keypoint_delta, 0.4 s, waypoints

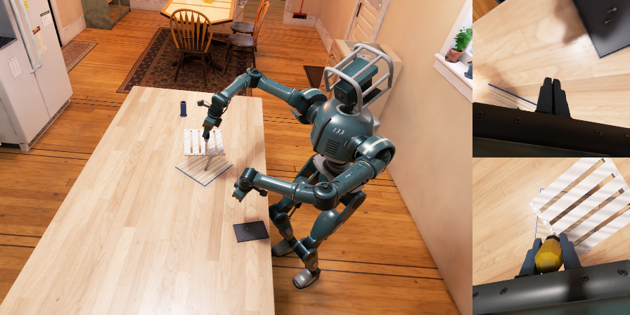R -68 915 1257, -28 96 9, 30 0 95, 28. L 115 1059 982, -6 94 34, -57 25 -78, 2. Base. Camera 1180, 6 64 76, 100 -9 0

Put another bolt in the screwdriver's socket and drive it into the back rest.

R499505500505500513497500488 L473486534469486523472493509 B500500500
